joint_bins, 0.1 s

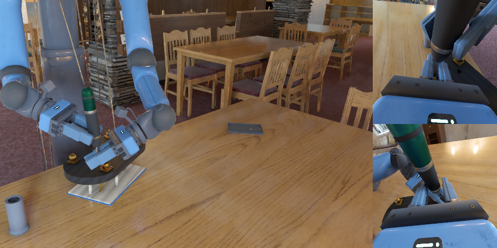R joints 10 -11 112 57 -60 125, 516 -128 211, 70 61 -37, 62 -78 -12, 38. L joints -18 26 55 65 -79 84, 517 -136 134, -16 -89 -43, -98 19 -1, 14. Torso joints 724. Base. Camera 1291 -404 573, -74 55 -38, 58 81 3

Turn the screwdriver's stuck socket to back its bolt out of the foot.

130 129 127 131 127 127 99 127 123 136 127 133 133 0 128 128 128 128
